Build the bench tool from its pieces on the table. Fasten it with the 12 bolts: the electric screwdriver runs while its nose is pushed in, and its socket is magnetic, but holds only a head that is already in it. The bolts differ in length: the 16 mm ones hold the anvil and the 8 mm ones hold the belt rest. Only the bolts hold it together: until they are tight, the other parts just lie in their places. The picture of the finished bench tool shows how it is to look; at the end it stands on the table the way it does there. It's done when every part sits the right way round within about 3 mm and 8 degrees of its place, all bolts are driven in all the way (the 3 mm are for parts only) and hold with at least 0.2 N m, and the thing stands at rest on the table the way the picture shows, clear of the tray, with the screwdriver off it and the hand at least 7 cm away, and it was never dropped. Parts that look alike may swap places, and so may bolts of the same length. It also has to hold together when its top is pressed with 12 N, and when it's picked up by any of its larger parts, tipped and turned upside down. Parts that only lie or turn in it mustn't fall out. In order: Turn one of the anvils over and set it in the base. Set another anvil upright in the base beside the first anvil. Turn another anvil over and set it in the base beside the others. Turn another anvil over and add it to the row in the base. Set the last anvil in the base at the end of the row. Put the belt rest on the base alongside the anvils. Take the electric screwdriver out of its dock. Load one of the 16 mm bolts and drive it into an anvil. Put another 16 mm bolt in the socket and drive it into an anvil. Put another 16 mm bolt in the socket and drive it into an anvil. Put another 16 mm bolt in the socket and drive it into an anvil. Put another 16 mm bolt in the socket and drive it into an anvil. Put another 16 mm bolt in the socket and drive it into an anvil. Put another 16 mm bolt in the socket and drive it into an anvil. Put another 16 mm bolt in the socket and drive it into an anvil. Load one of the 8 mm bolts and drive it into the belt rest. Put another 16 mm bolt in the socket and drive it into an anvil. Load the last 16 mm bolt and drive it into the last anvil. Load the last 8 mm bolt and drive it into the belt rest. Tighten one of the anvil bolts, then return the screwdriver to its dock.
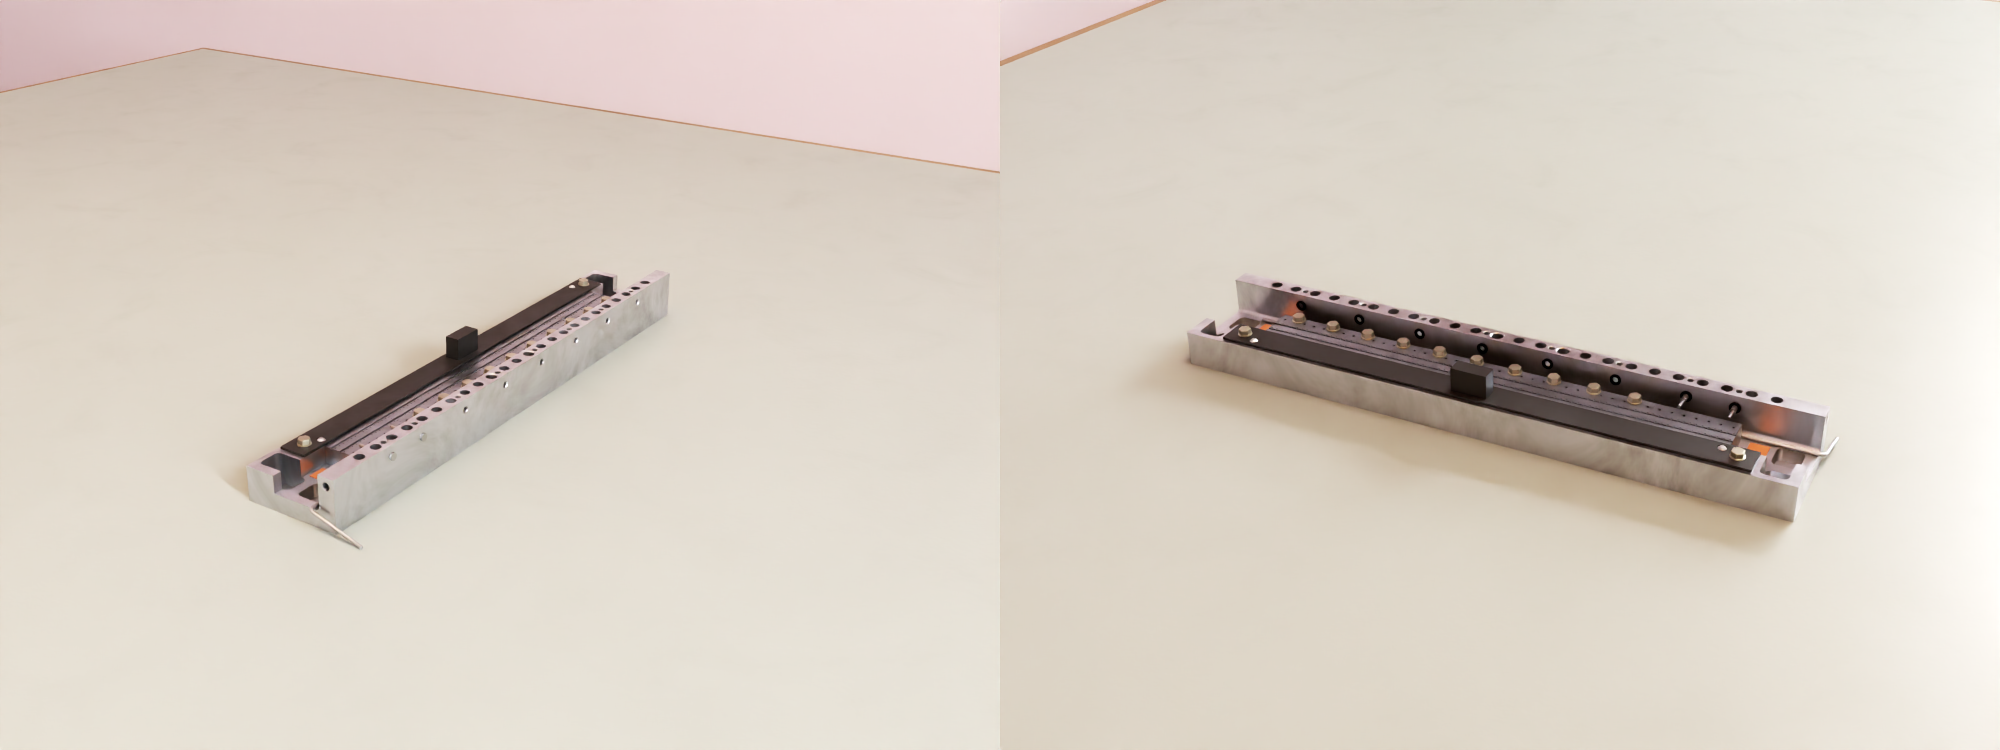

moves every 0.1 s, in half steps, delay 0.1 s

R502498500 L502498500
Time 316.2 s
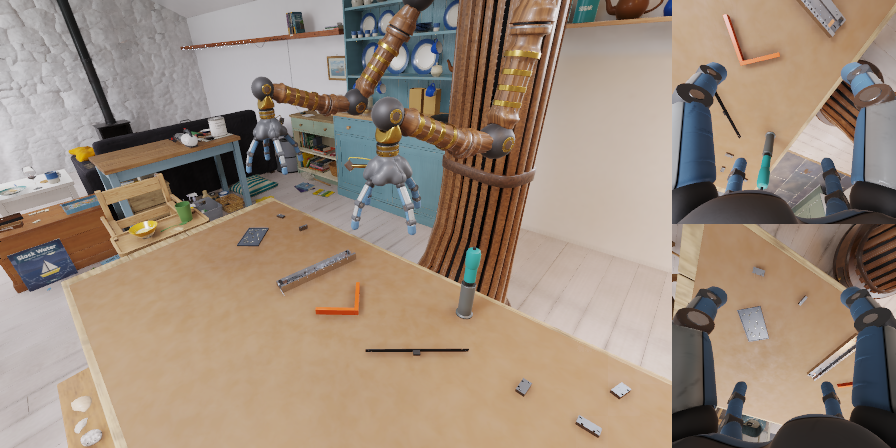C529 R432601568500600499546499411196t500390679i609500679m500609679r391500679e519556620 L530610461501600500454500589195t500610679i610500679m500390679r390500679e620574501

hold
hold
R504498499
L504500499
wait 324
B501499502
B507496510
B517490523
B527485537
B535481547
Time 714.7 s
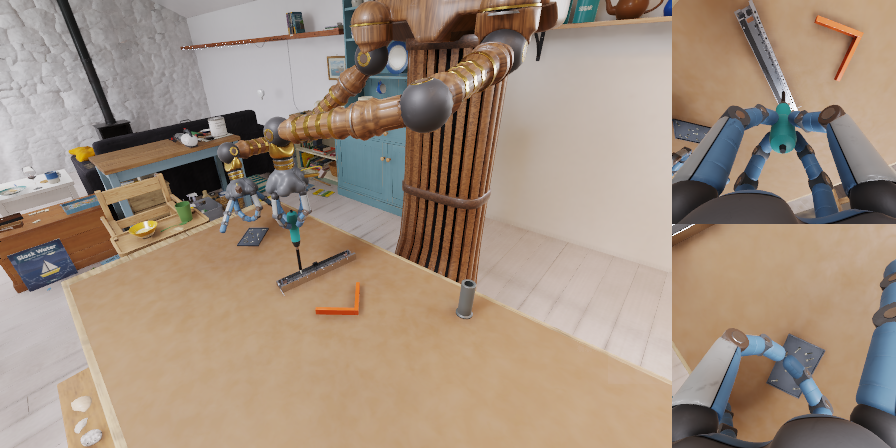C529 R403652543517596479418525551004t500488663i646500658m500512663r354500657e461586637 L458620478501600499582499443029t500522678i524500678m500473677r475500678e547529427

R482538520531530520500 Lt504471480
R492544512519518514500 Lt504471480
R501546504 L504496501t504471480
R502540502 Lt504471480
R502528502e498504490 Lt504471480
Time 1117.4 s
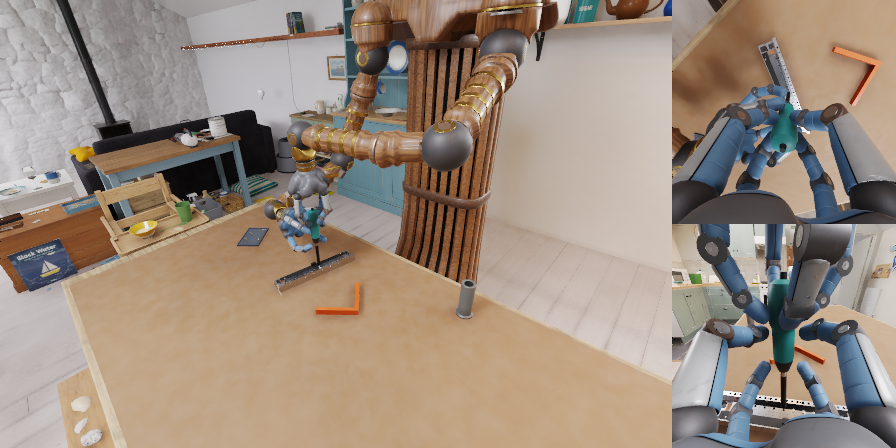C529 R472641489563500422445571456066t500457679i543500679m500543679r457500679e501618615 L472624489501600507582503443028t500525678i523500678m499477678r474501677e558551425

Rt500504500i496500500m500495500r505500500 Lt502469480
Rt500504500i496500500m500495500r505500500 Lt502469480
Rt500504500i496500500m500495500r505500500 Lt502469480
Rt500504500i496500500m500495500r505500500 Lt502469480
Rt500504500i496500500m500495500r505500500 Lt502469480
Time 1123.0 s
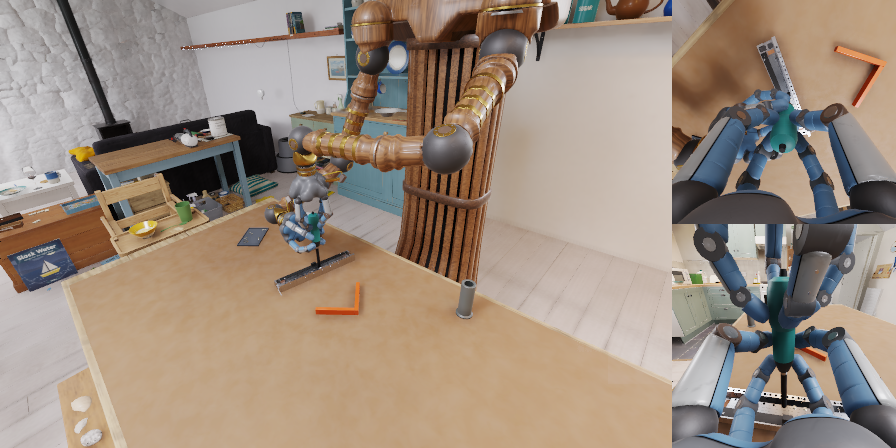C529 R473645488563499423446571455035t500470677i528501677m502524677r475498677e500618613 L473628489501600507582503442028t500524678i523500678m499476678r474501677e558553426

R499504504 L502504498t503469480
Lt503469480
R501506504i463487475r541513469 Lt503469480
Lt503469480
Rm487462472 Lt503469480
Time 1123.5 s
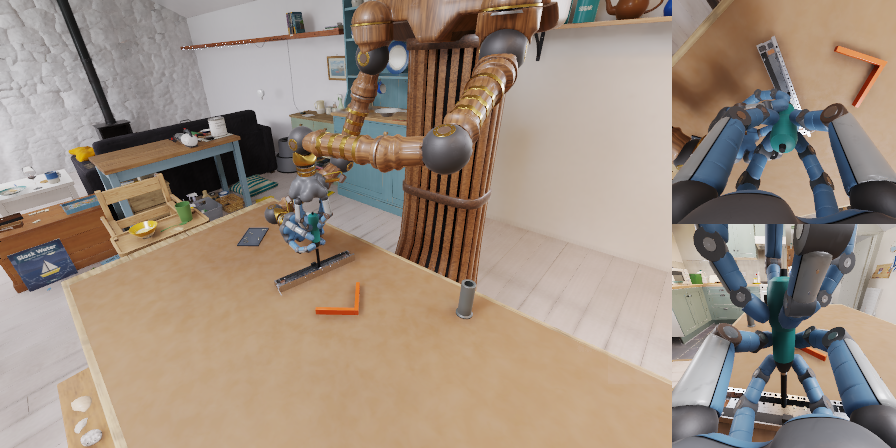C529 R473645488563499422446571455035t500470677i528501677m502524677r475498677e500618613 L473628489501600507582503442028t500525678i523500678m499476678r475501677e558553426

R499504504 Lt503469480
Lt503469480i460498472r541500470
Ri463486475 L504504499t503469480
R501504504r541514470 Lt503469480
Lt503469480
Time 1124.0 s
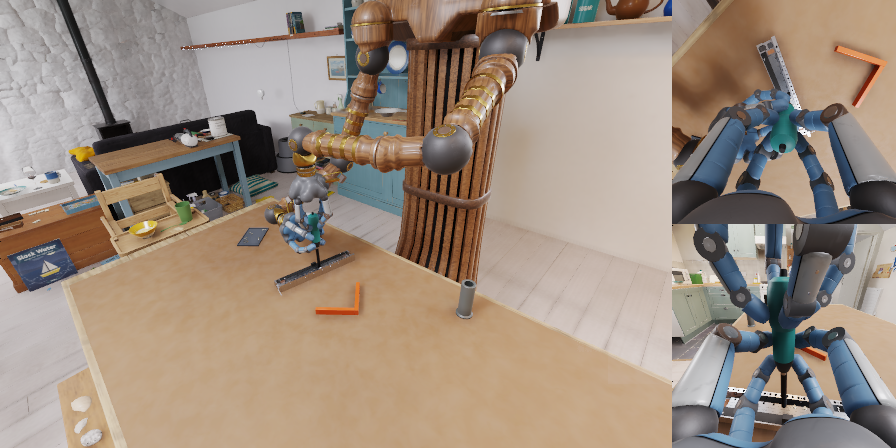C529 R473645488563500423446571455035t500470677i528501677m502524677r475498677e500618613 L473628489501600507582503442028t500524678i523500678m499476678r474501677e558553426

R499506504m486462472r541514469 Lt503469480
Lt503469480
Lt503469480i461500472
Rr539515471 Lt503469480
Ri463485474 L502504500t503469480
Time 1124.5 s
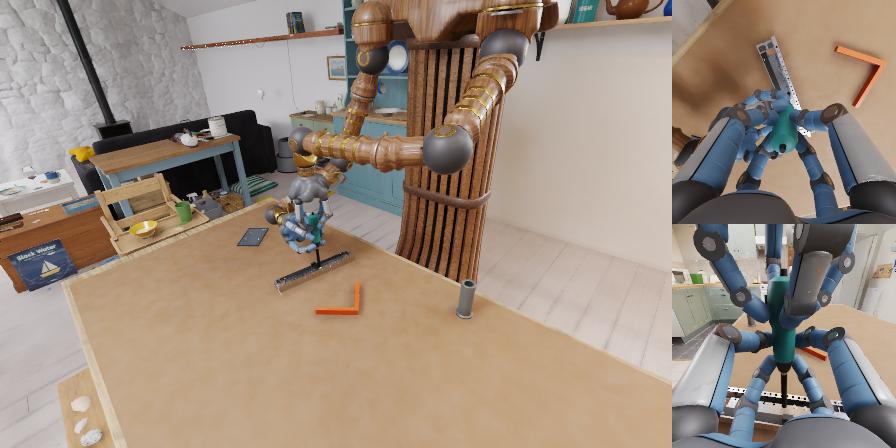C529 R473646488563499423446571455035t500470677i528501677m502524677r476498677e500618613 L473628489501600507582503443028t500524678i523499678m499476678r474501677e558553426

Rm485461471 Lt503469480m499544465
Rr540515470 Lt503469480
Lt503469480
Rr539516471 Lt503469480
Lt503469480
Ri463484474 Lt503469480
Rm484461471 Lt503469480
Re633542329 Lt503469480e561808710
Rr539517471 Lt503469480r541499471
Rt500528484i462498474m501461472r542503471 Lt500469480i459500468m502543468
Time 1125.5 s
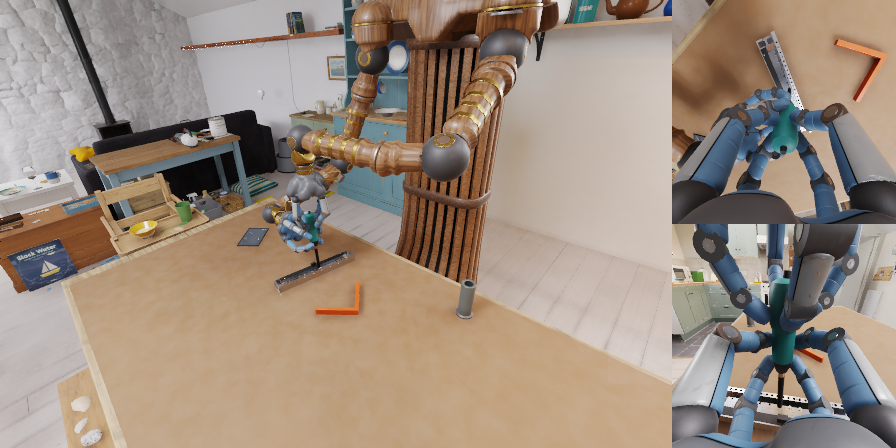C529 R469643487564500423444568453035t500470676i526502676m500524677r474498677e501619610 L469626490499600506580505440028t500525678i522500678m497477678r473502677e559559429

Rt500527484 Lr542498472
Ri464499476m499461471 Lr542498473
Lt500471482
hold
hold
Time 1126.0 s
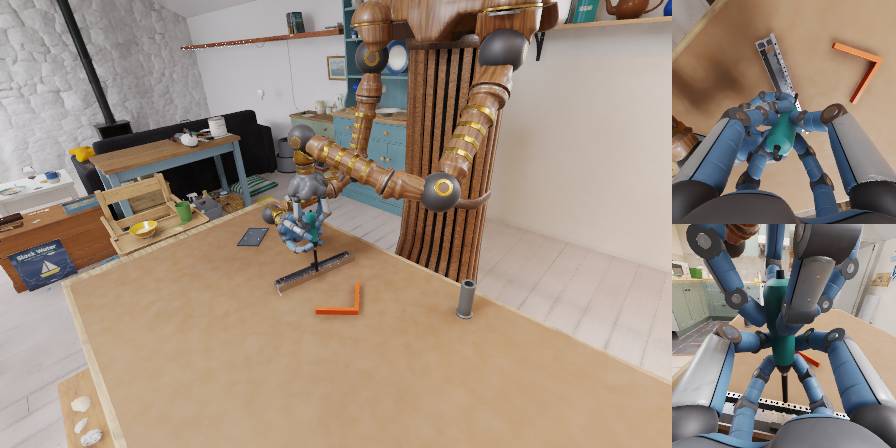C529 R472643486563499423443567453034t500470676i525503675m503523676r476497677e513623593 L472627488500600506582504442028t500522677i523498679m499475679r474499675e565591452

Ri463497475m494463473r537504473 Lm500545467
R493504506i463495475m493466476r533507476
Li459502469r541500472
Rt500524485m492466475 Lm502544468
Rt500524486i463494474m492465474r533508476 Lt500471481
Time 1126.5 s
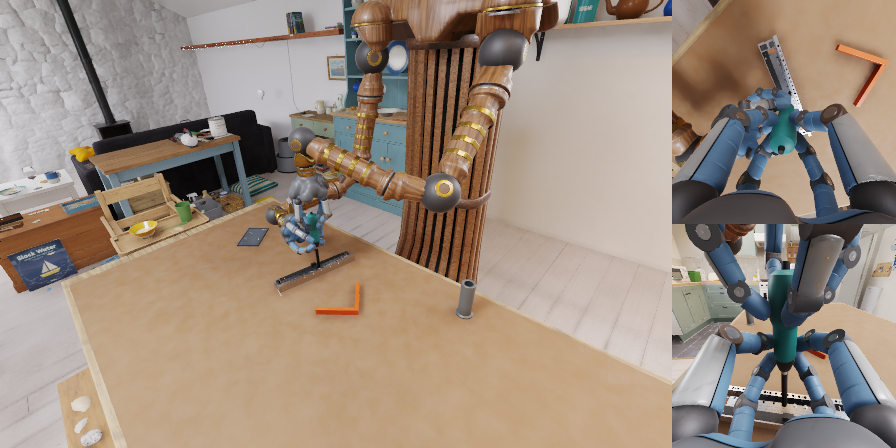C529 R473647488563501422445571456027t500474675i525505676m507520675r481494674e518623592 L472628489500600507582504443028t500523677i522498678m497475679r474501677e565592452

Rt500523487i462493473m492464473r532507477 Lm505544468r542497471
L505506497
Rr532508477 Li459504469
Rt500523486
hold
